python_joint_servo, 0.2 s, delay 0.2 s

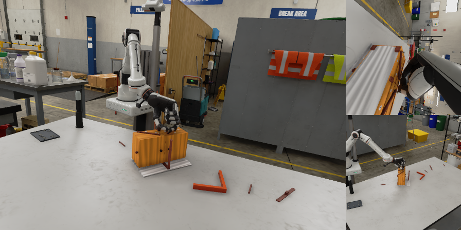R joints -51 34 96 -79 -42 12, 429 670 162, 48 59 -65, -77 63 0, 0, tips 24 56 154, 26 77 157, 9 62 101, -14 57 90, -30 57 81. Torso joints 478. Base. Camera 1132 1136 503, -80 -52 -30, -56 82 10
arm.servo_j([-0.894, 0.586, 1.678, -1.387, -0.740, 0.209])
arm.gripper.move(0.000)
arm.move_thumb(0.024, 0.056, 0.154)
arm.move_index(0.026, 0.077, 0.157)
arm.move_middle(0.009, 0.062, 0.101)
arm.move_ring(-0.014, 0.057, 0.090)
arm.move_little(-0.030, 0.057, 0.081)
torso.move(0.478)
base.move(0.000, 0.000, 0.000)

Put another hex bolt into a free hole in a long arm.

arm.servo_j([-0.892, 0.576, 1.748, -1.182, -0.762, -0.032])
arm.move_thumb(0.024, 0.057, 0.154)
arm.move_index(0.026, 0.077, 0.156)
arm.move_ring(-0.014, 0.057, 0.091)
